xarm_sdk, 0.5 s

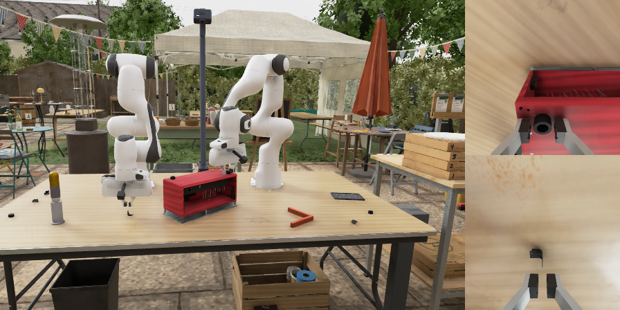R 438 -336 810, 0 0 -100, -7 -100 0, 10. L 367 96 929, 0 0 -100, 59 -81 0, 28. Camera 1767 -81 1281, -97 14 -19, 13 99 2
right.set_servo_cartesian([437.9, -336.4, 809.9, -180.0, -0.2, -3.8])
right.set_gripper_position(103)
left.set_servo_cartesian([367.5, 95.6, 929.5, 179.9, 0.2, 36.4])
left.set_gripper_position(297)

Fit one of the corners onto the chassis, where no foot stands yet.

right.set_servo_cartesian([437.7, -336.4, 790.8, -180.0, -0.2, -3.8])
right.set_gripper_position(104)
left.set_servo_cartesian([367.6, 95.6, 929.3, 180.0, 0.2, 36.3])
